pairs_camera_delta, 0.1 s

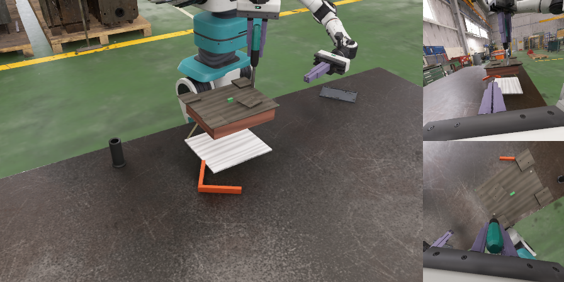R 144 -291 1219, 0 81 59, -98 -11 15, 27. L 352 -228 1351, -73 51 -45, -67 -43 60, 2. Base. Camera 802, 0 -81 -59

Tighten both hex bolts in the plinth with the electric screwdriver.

R: position x=+0 y=-1 z=+0 rotation rx=-0.1 ry=+0.0 rz=+0.0 grip=-10 | L: position x=+0 y=+0 z=+0 grip=-2 | base forward=+0 left=+0 turn_left=+0.0
